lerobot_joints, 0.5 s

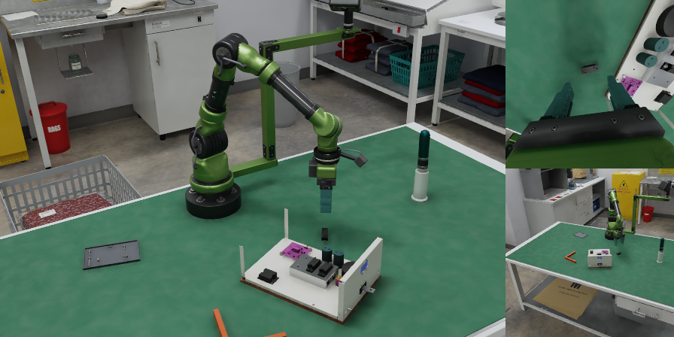R joints -13 18 21 111 -24 62 146, 324 191 117, -1 0 -100, 81 -58 0, 64. Camera 1417 -569 905, -79 40 -46, 47 88 -4
{"j1.pos": -12.6, "j2.pos": 17.8, "j3.pos": 20.7, "j4.pos": 111.3, "j5.pos": -24.4, "j6.pos": 61.6, "j7.pos": 146.2, "grip.pos": 68}

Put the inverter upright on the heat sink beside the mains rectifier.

{"j1.pos": -17.7, "j2.pos": 29.6, "j3.pos": 18.0, "j4.pos": 109.0, "j5.pos": -26.1, "j6.pos": 50.6, "j7.pos": 155.0, "grip.pos": 68}
